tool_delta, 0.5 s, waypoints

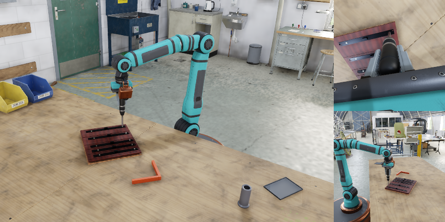R -220 679 1524, 0 100 0, 93 0 37, 32. Base. Camera 858, 2 43 90, 100 -5 0

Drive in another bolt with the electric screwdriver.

R500500505500500500468
